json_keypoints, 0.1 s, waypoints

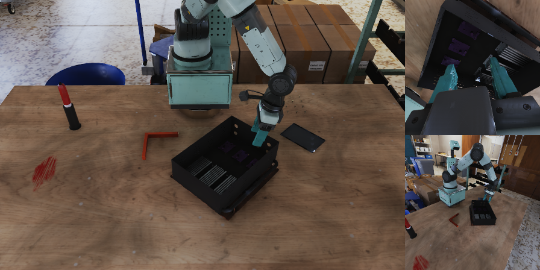R 382 187 167, -2 -22 -98, 100 -6 0, 57. Camera 1176 1 897, -74 1 -67, 1 100 0
{"arm": {"points": [384.4, 213.2, 284.4, 344.2, 189.3, 167.5, 420.7, 184.9, 167.2]}}

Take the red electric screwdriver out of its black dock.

{"arm": {"points": [403.8, 184.3, 287.2, 361.5, 166.3, 169.9, 437.1, 153.8, 169.6]}}
